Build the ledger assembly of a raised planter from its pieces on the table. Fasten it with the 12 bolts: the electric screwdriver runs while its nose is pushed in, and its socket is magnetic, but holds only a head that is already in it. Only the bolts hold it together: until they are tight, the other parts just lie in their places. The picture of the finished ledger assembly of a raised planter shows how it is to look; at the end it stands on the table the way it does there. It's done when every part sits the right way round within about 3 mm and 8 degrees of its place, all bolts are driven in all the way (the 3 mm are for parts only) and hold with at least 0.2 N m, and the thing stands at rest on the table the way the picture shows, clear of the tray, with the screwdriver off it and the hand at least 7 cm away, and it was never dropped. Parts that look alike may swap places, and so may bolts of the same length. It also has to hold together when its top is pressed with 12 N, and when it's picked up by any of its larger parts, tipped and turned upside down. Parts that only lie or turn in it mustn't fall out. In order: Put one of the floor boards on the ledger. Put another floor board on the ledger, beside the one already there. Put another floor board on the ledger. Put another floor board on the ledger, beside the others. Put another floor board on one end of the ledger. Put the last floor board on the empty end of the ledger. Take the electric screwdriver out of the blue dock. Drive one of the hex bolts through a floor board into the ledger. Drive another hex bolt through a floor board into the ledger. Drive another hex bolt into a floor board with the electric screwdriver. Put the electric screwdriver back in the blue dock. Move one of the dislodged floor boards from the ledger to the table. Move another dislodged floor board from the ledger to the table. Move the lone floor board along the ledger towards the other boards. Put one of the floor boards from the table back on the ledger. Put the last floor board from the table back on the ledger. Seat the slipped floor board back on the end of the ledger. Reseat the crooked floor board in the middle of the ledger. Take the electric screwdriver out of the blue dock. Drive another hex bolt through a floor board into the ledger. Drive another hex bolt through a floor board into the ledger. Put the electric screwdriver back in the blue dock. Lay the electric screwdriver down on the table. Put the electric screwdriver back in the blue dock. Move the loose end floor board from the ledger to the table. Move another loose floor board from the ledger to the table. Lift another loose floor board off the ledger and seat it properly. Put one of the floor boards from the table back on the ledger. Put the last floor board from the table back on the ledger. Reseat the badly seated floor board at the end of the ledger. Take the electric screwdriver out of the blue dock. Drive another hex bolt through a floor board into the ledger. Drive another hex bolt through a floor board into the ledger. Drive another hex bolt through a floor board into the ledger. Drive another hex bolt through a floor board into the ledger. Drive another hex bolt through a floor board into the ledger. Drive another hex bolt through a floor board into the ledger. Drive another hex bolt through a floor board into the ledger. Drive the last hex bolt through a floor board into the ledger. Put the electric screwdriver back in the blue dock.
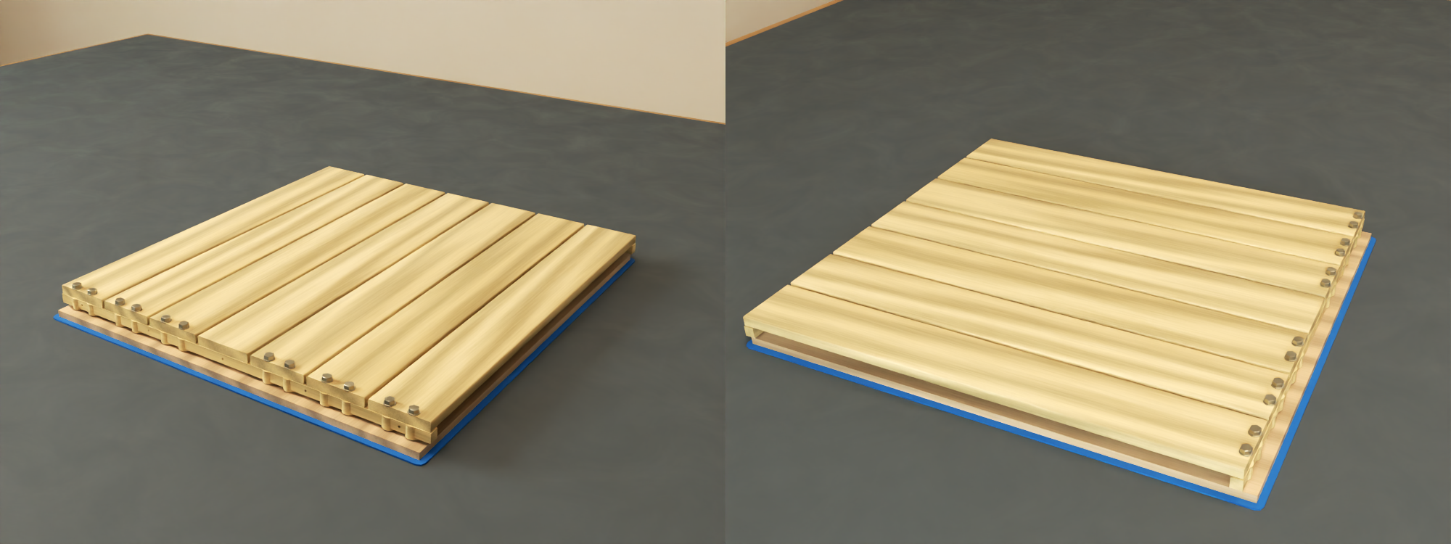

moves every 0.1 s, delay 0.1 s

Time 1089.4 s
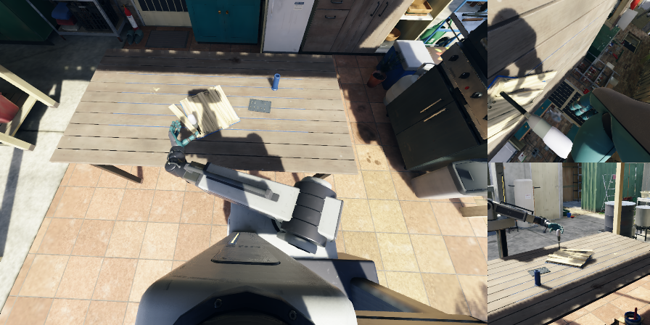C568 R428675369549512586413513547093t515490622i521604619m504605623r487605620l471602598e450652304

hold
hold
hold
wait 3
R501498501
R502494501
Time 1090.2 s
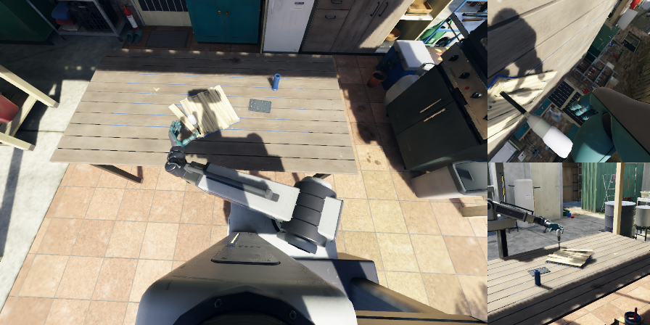C568 R428675368549512586413513547093t515490622i521604619m504605623r487605620l471602598e450651304

R502494500
R502504500
R501514500
R502516501
R503512501
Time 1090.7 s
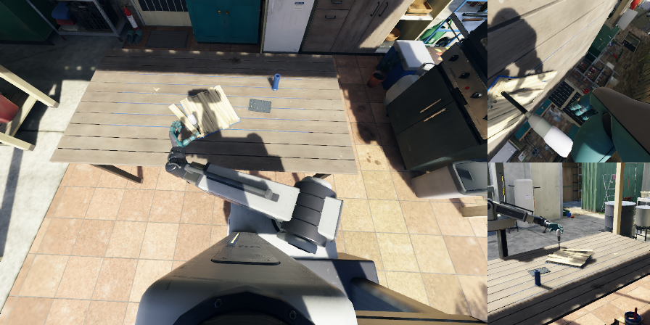C568 R429678368549512586413513547093t515490622i521604619m504605623r487605620l471602598e450654304

R503506501
R502502501500500500500
hold
hold
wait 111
R501499503501500500500
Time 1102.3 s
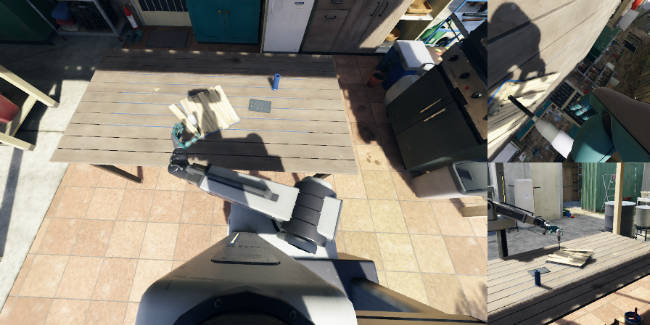C568 R430680368549512586413513547093t515490622i521604619m504605623r487605620l471602598e451656304

R502500509504500499500
R503501513505500498500
R504501514505500497500
R506500515505500498500
R510500519
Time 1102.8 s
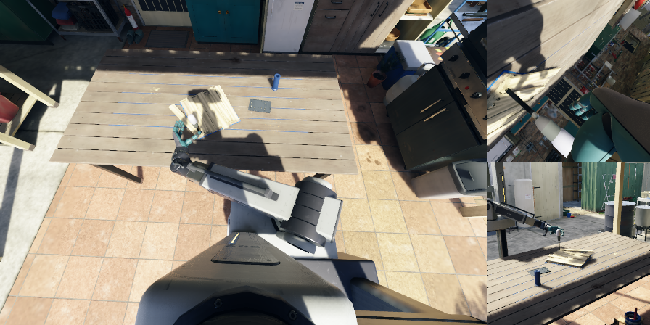C568 R431679374549503587413512549093t515490622i521604619m504605623r487605620l471602598e451660308

R513501521
R514501523
R513501522
R512500519
R511500518
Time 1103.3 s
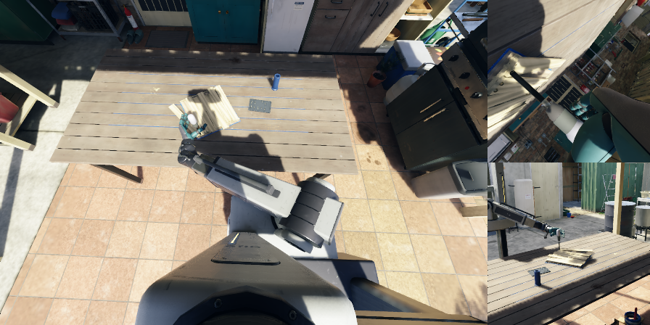C568 R437680385549503587413512549093t515490622i521604619m504605623r487605620l471602598e456660317

R511499518
R509499515
R507500511
R504500508
R504500507
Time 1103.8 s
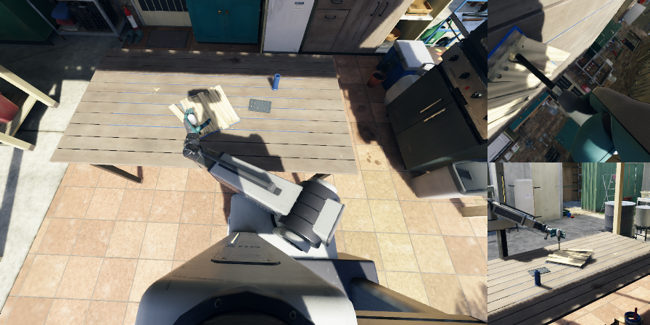C568 R441680393549503587413512549093t515490622i521604619m504605623r487605620l471602598e459660323

R504500505
R502500503
hold
hold
hold
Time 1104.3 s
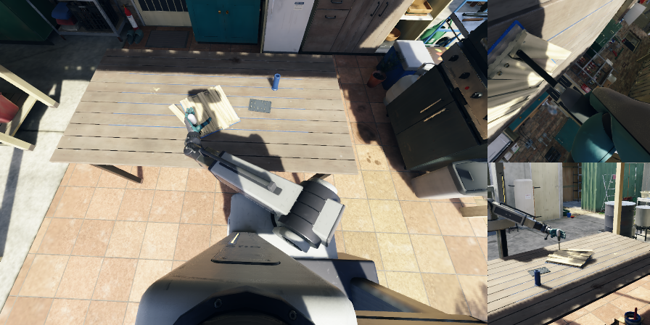C568 R442680393549502587413512549093t515490622i521604619m504605623r487605620l471602598e460660324

hold
hold
hold
Rt502506502i501489503m500496500
Rt509522503i501465500m500478500r500485503l500496502
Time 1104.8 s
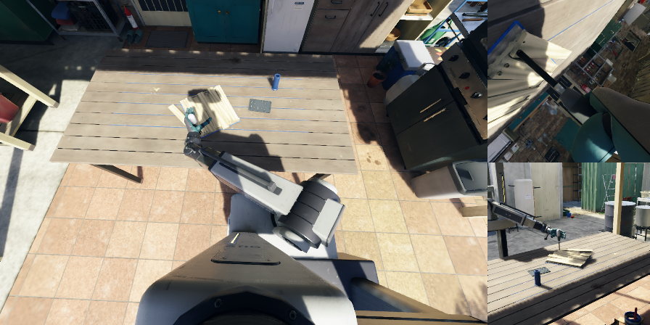C568 R442680393549502587413512549093t515490622i521601620m504605623r487605620l471602598e460661324

Rt514552496i499437478m501446486r501453497l503475507
Rt516560487i499442456m501435466r503432473l506444497
Rt511551479i498464459m501449458r504439451l509435472
Rt505528484m501475464l509454463
Rt503515489i499495488l505481470
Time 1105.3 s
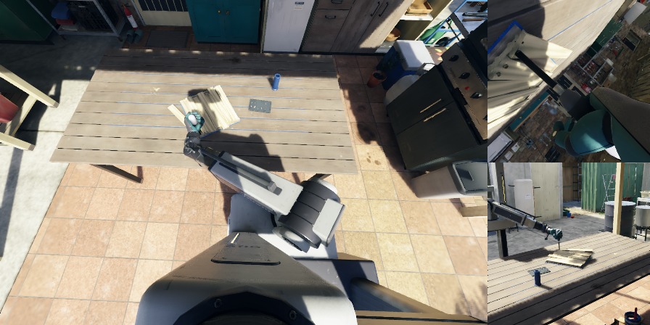C568 R442680394550503587414512549000t536554609i520536586m505530580r491527578l480532578e459660324

Rt498512492i499496488m500497491r500498492l501494483
Ri499496488r500498493l501497487
Rt498507496i499496487m500499495r500499493l502497486
Rt499503498i499497488m500499495r500499492l502497486
Rt499503498i500498489r500499492l503498485
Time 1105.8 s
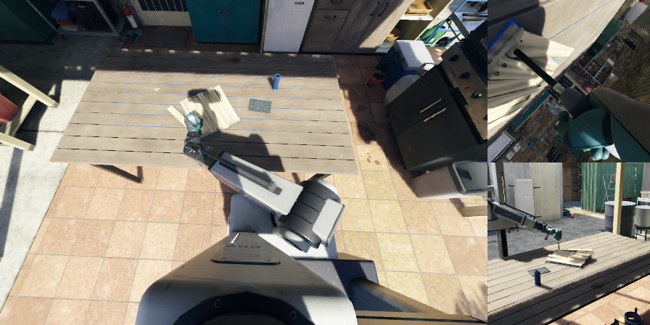C568 R442680394550503587414512549000t535562604i519533576m505528576r492525574l480531575e459660324

Rt499503498i500497489m500500495r500500491l503498484
Ri500497489l503498483
Rr500501491l503498482
Ri500497489m500501495r500501490l503498481
Rr500501489l503498480
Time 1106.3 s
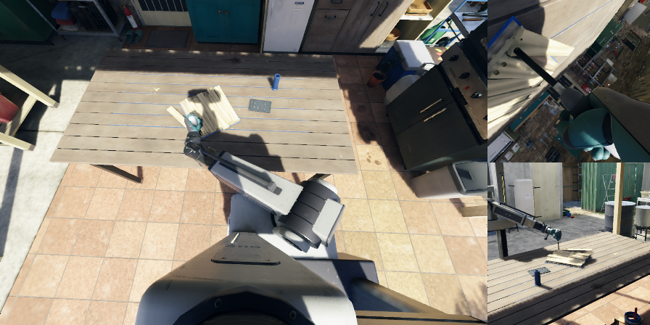C568 R442680393549503587414512549000t535563603i519532574m505528574r492525572l481530573e460660324

hold
Rr500502488l503498479
hold
Ri501497490r500502488l503498478
Rm500502496r500502487
